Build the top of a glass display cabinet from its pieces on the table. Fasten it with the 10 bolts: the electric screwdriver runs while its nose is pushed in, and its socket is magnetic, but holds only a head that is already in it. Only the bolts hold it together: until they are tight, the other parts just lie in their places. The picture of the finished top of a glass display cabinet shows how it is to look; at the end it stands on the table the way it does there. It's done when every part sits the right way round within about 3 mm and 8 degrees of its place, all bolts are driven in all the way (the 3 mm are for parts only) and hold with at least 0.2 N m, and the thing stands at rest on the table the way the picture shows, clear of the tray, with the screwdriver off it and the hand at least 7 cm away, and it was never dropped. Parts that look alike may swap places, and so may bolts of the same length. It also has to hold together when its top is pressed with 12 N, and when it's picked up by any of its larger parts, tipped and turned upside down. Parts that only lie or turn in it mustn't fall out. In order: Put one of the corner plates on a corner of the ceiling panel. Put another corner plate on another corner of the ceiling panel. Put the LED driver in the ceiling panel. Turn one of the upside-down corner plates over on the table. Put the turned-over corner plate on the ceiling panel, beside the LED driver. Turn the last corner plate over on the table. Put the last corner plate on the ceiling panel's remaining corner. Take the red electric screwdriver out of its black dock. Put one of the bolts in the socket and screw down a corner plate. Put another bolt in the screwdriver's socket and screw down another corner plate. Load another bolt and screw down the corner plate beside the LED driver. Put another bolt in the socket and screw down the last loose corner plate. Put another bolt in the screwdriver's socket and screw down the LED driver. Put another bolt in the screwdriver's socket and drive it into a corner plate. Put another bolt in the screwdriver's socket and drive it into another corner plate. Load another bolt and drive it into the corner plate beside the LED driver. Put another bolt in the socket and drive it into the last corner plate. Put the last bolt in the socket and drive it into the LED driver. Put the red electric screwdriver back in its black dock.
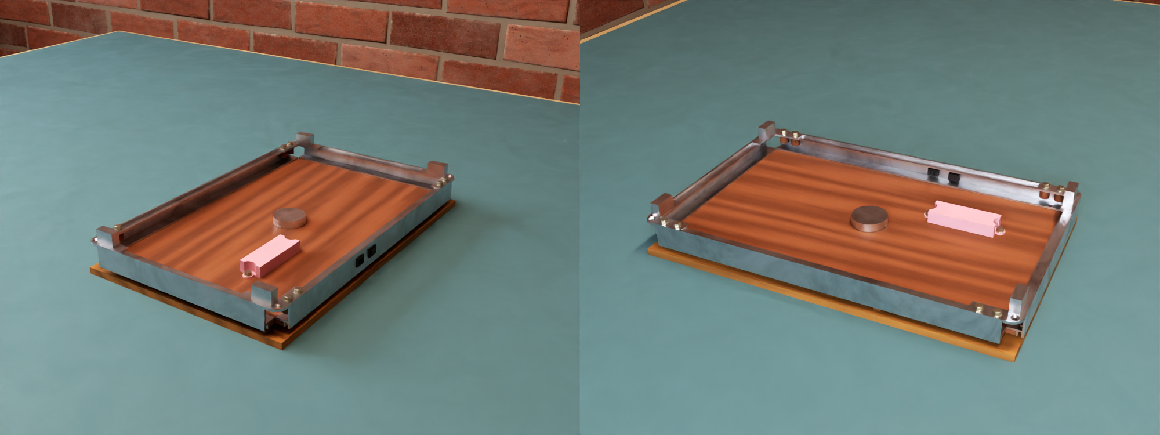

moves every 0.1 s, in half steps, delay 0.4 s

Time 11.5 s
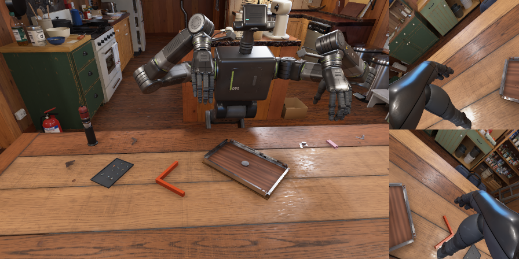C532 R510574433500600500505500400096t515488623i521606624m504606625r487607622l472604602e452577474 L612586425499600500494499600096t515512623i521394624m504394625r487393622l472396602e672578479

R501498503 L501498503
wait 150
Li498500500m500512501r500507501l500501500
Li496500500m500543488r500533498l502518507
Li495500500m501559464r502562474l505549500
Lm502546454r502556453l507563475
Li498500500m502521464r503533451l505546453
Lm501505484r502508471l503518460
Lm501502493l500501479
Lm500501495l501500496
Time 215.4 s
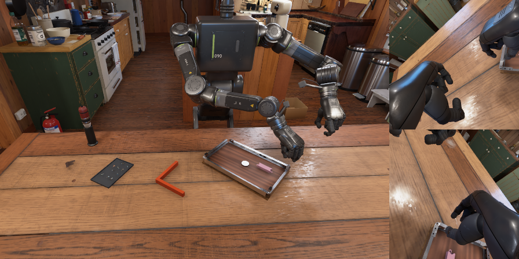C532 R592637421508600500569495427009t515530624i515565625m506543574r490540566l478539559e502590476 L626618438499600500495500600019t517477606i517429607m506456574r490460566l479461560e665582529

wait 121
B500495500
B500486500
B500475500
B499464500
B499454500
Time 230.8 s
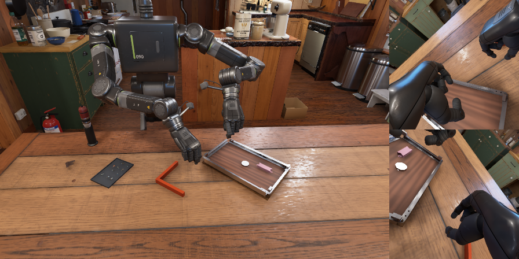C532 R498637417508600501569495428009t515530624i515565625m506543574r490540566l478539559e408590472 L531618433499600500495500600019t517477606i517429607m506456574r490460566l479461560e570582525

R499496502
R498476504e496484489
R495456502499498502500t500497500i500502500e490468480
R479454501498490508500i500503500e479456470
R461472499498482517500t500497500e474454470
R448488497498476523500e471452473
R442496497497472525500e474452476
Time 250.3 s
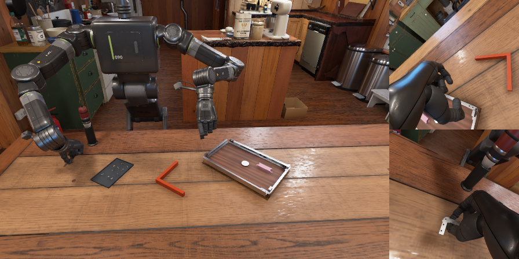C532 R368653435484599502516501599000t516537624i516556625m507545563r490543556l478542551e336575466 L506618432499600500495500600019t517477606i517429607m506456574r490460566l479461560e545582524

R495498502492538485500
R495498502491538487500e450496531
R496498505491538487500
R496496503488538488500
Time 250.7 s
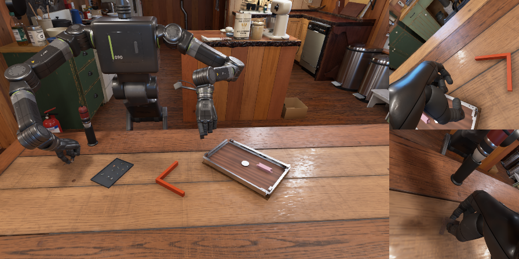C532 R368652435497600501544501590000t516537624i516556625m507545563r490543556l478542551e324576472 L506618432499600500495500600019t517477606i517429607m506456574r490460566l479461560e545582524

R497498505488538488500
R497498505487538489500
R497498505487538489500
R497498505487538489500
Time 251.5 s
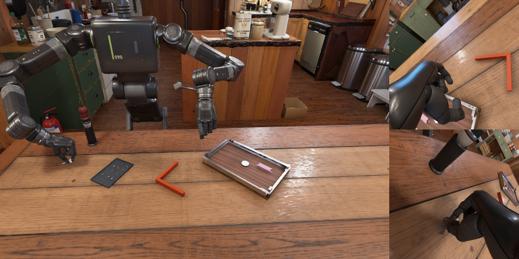C532 R367652435509598484583501555000t516537624i516556625m507545563r490543556l478542551e304576487 L506618432500600500495500600019t517477606i517429607m506456574r490460566l479461560e545582524

R500498504483538494500
R502502505484538497500
R500502504483538498500
R501500503485538499500
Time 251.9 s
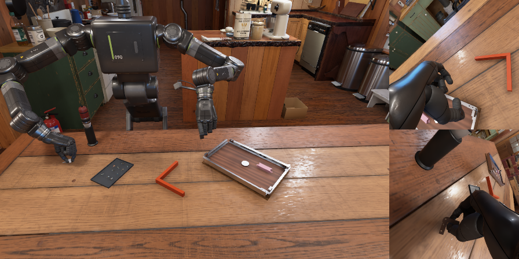C532 R367652435509596474594501535000t516537624i516556625m507545563r490543556l478542551e299575493 L506618432500600500495500600019t517477606i517429607m506456574r490460566l479461560e545582524

R503498504485536499500
R506498505485532499500e492516527
R505500507487530500500e496544540
R503500504486534502500
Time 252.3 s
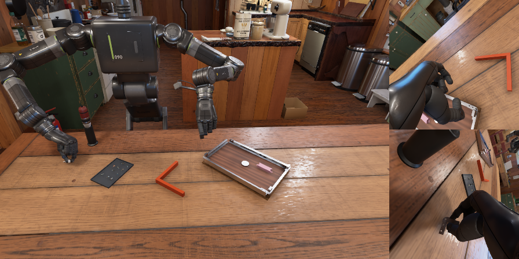C532 R367652435503593462600501509000t516537624i516556625m507545563r490543556l478542551e294573499 L506618432500600500495500600019t517477606i517429607m506456574r490460566l479461560e545582524

R500498500485536504500
R501502498489526504500
R499510497495512502500
hold
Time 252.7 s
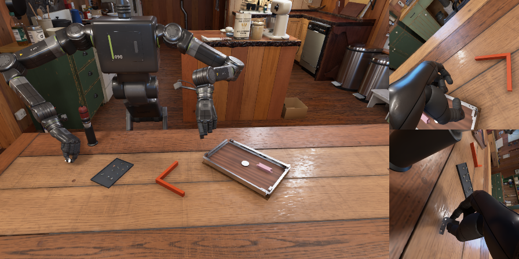C532 R367652436494588454599500487000t516538624i516556625m507545563r490543556l478542551e293575504 L506618432500600500495500600019t517477606i517429607m506456574r490460566l479461560e545582524

hold
hold
hold
hold
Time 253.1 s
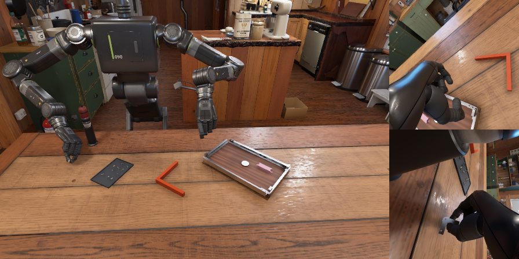C532 R367653436484585450595500470000t516538624i516556625m507545563r490543556l478542551e294584510 L506618433500600500495500600019t517477606i517429607m506456574r490460566l479461560e545582524

Rt501504499i501496499
Rt500499500i500501500
hold
Rt500498500i500502500
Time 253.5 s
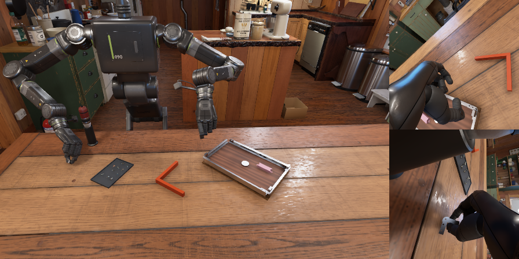C532 R367653436484585450595500470000t516538624i516556625m507545563r490543556l478542551e294584510 L506618432500600500495500600019t517477606i517429607m506456574r490460566l479461560e545582524

Rt500498500
Rt500497500i499503500
Rt500494500i499506500m500501503r500500503l500500502
Rm500500505r500500504l501498505
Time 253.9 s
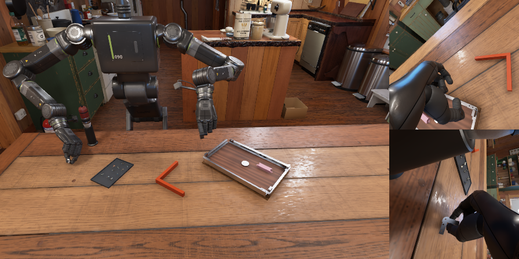C532 R367653436484585450595500470000t515536624i516558625m507545563r490543556l478542551e294584510 L506618432500600500495500600019t517477606i517429607m506456574r490460566l479461560e545582524

Rt500496500m500497506r500499503l500498503
Ri500502500m499499506r500498506l501498505
Rt500499500m499501504r500499504l500500503
Rm500501504
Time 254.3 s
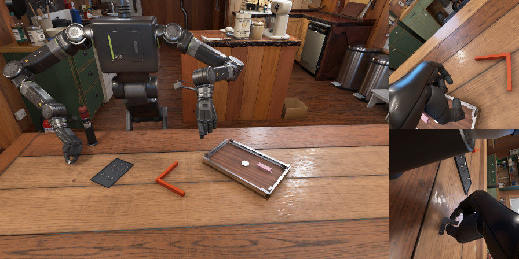C532 R367653436484585450595500470005t515533624i516561625m507545563r490543557l478542551e294584510 L506618432500600500495500600019t517477606i517429607m506456574r490460566l479461560e545582524

Rm500500502r500500502l500500502
Rm500499503
hold
Rr500499501l500499501
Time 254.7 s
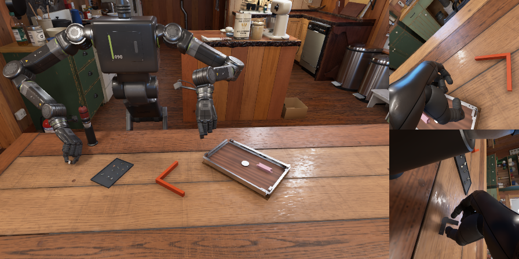C532 R367653436484585450595500470010t515529624i515565625m506544571r490541563l479540557e294584510 L506618432500600500495500600019t517477606i517429607m506456574r490460566l479461560e545582524

hold
Rr500499501
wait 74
R500498500505498498500
R499496497518496495500
R498494495529496494500
R497494492534494494500
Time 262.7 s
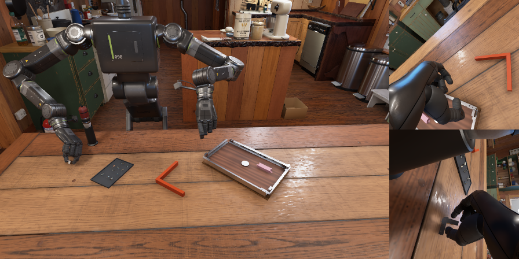C532 R367653436484585450595500470010t515529624i515565625m506543574r490540566l479539560e294584510 L506618432500600500495500600019t517477606i517429607m506456574r490460566l479461560e545582524

R497494492537494493500
R497494492537494493500
R498494495539494492500
R500494496537494491500
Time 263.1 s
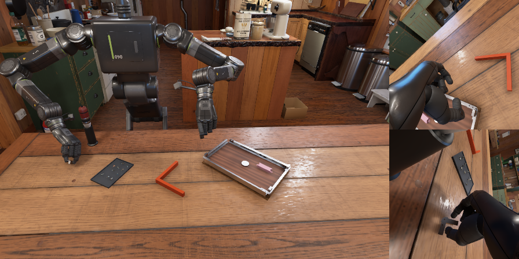C532 R367653435487591461596502472010t515529624i515565625m506543574r490540566l479539560e294580506 L506618432500600500495500600019t517477606i517429607m506456574r490460566l479461560e545582524

R501492494537494491500
R501494494537494493500
R501492494537494493500
R500494496537494493500
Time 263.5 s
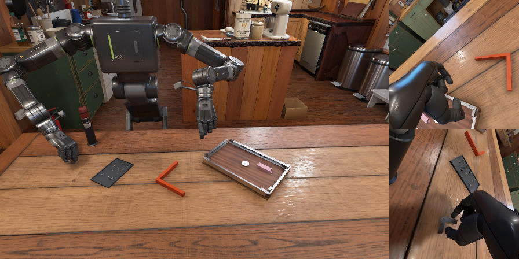C532 R367653435492599485597504477010t515529624i515565625m506543574r490540566l479539560e296576498 L506618432500600500495500600019t517477606i517429607m506456574r490460566l479461560e545582524

R498494495537494491500
R499496493535494492500
R498498495537494493500
R498498495537492493500
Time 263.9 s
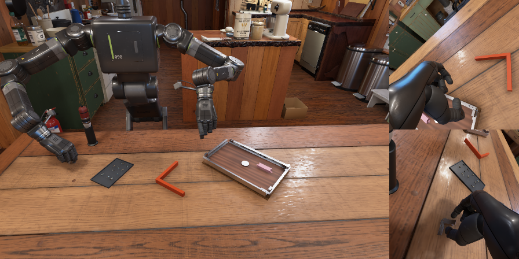C532 R367652434498600509598504482010t515529624i515565625m506543574r490540566l479539560e301578492 L506618432500600500495500600019t517477606i517429607m506456574r490460566l479461560e545582524

R498498495537494493500
R499500493534494494500
R500506496527496495500
R501518498515496496500
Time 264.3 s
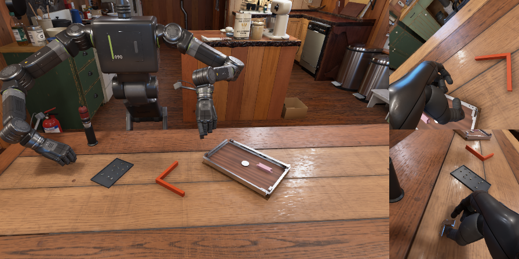C532 R367651434502594534599503487010t515529624i515565625m506543574r490540566l479539560e310581484 L506618432500600500495500600019t517477606i517429607m506456574r490460566l479461560e545582524

R497522501507498499500
R498516504
hold
R499500502
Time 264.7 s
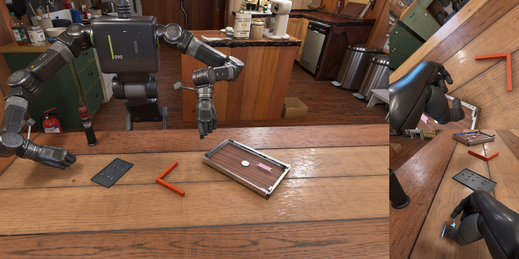C532 R367652434504585553600500491010t515529624i515565625m506543574r490540566l479539560e322584476 L506618432500600500495500600019t517477606i517429607m506456574r490460566l479461560e545582524

hold
Rt500501500i500499500
Rt500504500i500496500
hold
Ri500496500
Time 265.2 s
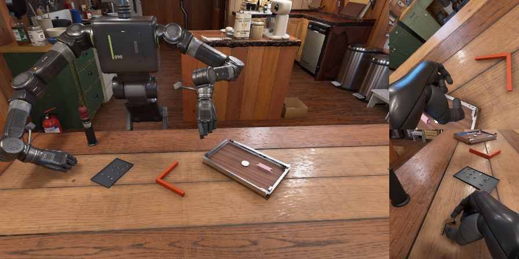C532 R367655434504584555600500492010t515529624i515565625m506543574r490540566l479539560e326586475 L506618432500600500495500600019t517477606i517429607m506456574r490460566l479461560e545582524

Rt500501500i500499500
Rt500505499i500494499m500500498r500500498l500500498
Rt500509497i501491497m500500497r500500497l501500497
Rm500500497r500500497
Rt500503499i500497499m500500497r500500497l501501497
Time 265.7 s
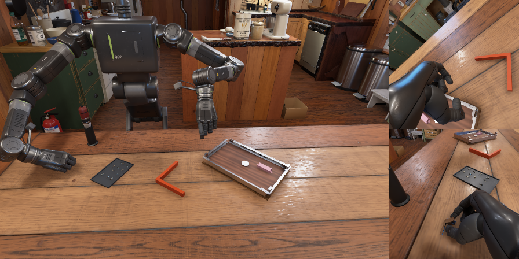C532 R367655434504584555600501492005t515533624i516561625m506543574r490540566l479539560e327586475 L506618432500600500495500600019t517477606i517429607m506456574r490460566l479461560e545582524

Rt501505499i501495499m500500497r500500497
Rm500500497r500500497l500500498
Rt501506499m500500497r500500497l500500498
Rt501506498i501494498m500500497l500500498
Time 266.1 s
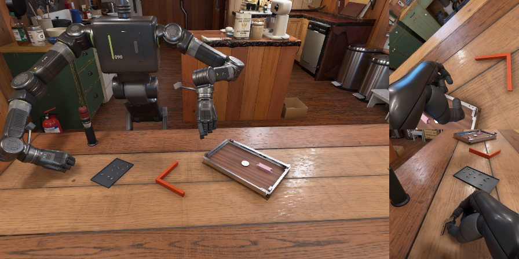C532 R367655434504584555600501492000t515537623i516556624m506543571r490540563l479539557e327586475 L506618432500600500495500600019t517477606i517429607m506456574r490460566l479461560e545582524

Rm500500497r500501497l500501498
Rt501507498m500500497l500501498
Rm500500497
R499496502r499501499l500501499
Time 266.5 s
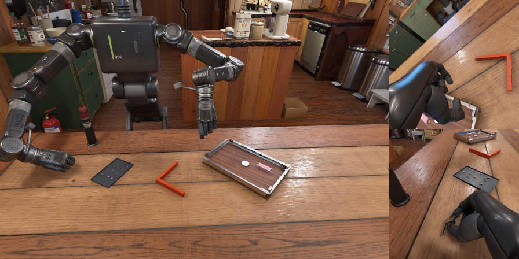C532 R367655434504584555600501492000t516537623i517556624m506544568r490540560l479540554e327586475 L506618432500600500495500600019t517477606i517429607m506456574r490460566l479461560e545582524

R499490502m500501498l500501499
R497486501495500502500i501493498
R497486501481500502500r500501499
R498486504468500502500e433480532
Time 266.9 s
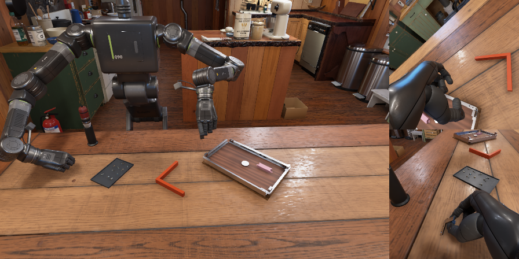C532 R367655434504584555600501492000t516538623i517556624m506544564r490541557l479541552e327586475 L506618432500600500495500600019t517477606i517429607m506456574r490460566l479461560e545582524

R498488508462500502500r500502499
R498488508461500503500
R498492508463500502500
R499492506462500502500
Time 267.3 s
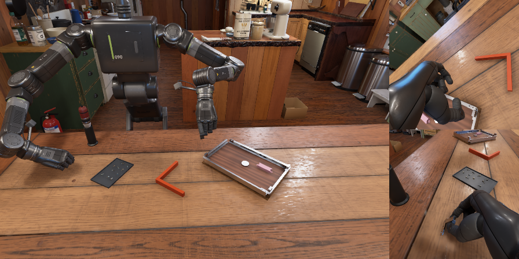C532 R367653433503589545600501492000t516538623i517556625m506545563r490542556l478542551e319583478 L506618432499600500495500600019t517477606i517429607m506456574r490460566l479461560e545582524

R501492507462500502500
R501492507461500503500
R501494507463500502500
R500496509463500502500
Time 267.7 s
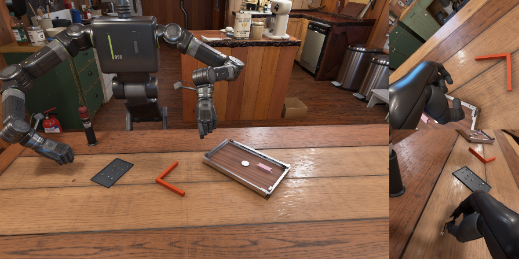C532 R366652433501597524600501492000t516538623i517556625m506545563r490543556l478542551e310581484 L506618432500600500495500600019t517477606i517429607m506456574r490460566l479461560e545582524

R500496509463500502500e467484535
R499496511461500503500
R500498509461500503500
R500498509462500502500
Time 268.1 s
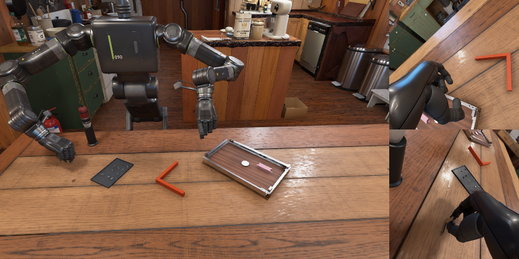C532 R367651433499600497600501492000t516538623i517556625m506545563r490543556l478542551e301579492 L506618432500600500495500600019t517477606i517429607m506456574r490460566l479461560e545582524

R499498506462500502500
R500500509461500503500
R500502509462500504500
R501502507463500502500
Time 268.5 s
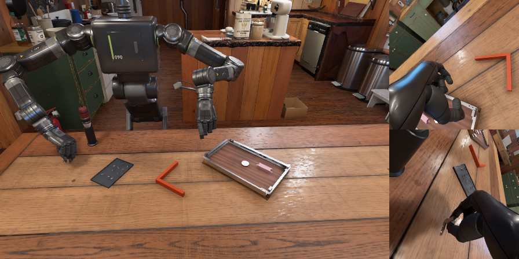C532 R367650434497596471600501492000t516538623i517556625m506545563r490543556l478542551e295576499 L506618432500600500495500600019t517477606i517429607m506456574r490460566l479461560e545582524

R499504506462500502500
R501504507461500503500
R501506507461500503500
R500504504465500503500
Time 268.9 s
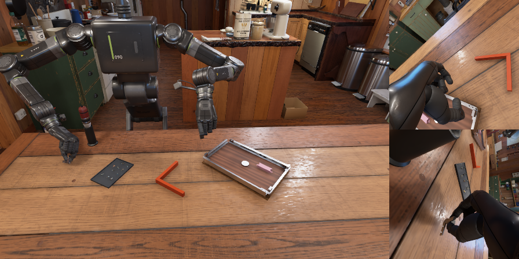C532 R367650434495585448600501491000t516538623i517556625m506545563r490543556l478542551e292576506 L506618432500600500495500600019t517477606i517429607m506456574r490460566l479461560e545582524

R496502503479500503500
R498500499490500502500
hold
hold
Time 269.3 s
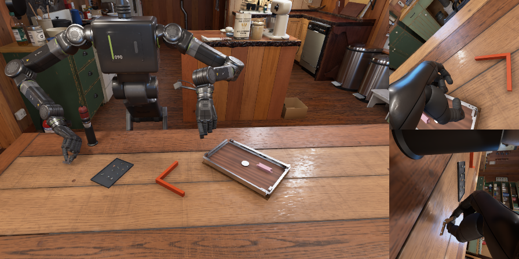C532 R367650435494569428600499491000t516538623i517556625m506545563r490543556l478542551e292585516 L506618432500600500495500600019t517477606i517429607m506456574r490460566l479461560e545582524

hold
R499502502t501505499i501494498
R499510502
R501512503507500499500t500504499i500495498
